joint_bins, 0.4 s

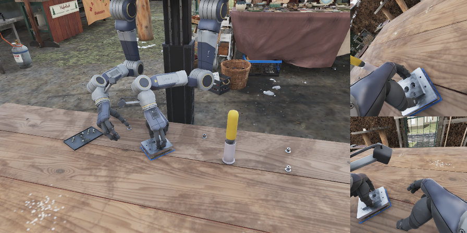R joints 18 1 -10 92 45 -61 -5, 474 -101 71, 0 67 -74, 100 0 1, 83, tips 15 -2 124, 24 95 126, 7 96 126, -10 40 66, -21 39 60. L joints -20 23 -24 75 -28 -96 86, 478 51 40, 0 1 -100, -68 -73 -1, 51, tips 14 -14 124, 24 -78 126, 6 -81 125, -10 -43 56, -22 -42 50. Torso joints 619. Base. Camera 1216 359 662, -81 -24 -54, -26 96 -4

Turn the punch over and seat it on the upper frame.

128 128 128 128 128 128 128 219 128 128 128 128 128 128 128 128 128 128 128 128 128 128 128 129 126 127 131 128 129 124 95 128 128 128 128 128 128 128 128 128 128 128 128 128 128 128 128 128 128 128
